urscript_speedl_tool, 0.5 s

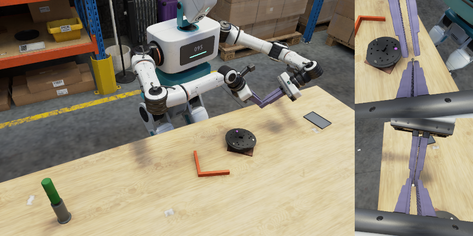R 366 753 1001, 67 70 26, 20 17 -96, 12. L 391 784 1012, -72 69 -3, -20 -17 97, 2. Base. Camera 927, 0 65 76, 100 0 0

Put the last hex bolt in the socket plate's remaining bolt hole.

speedl(in_tool([-0.002, -0.001, 0.028, -0.01, 0.00, -0.01]), a=5) # right
rq_move(231) # right
speedl(in_tool([0.000, 0.000, 0.000, 0.00, 0.00, 0.00]), a=5) # left
rq_move(255) # left
set_base([0.000, 0.000, 0.000])
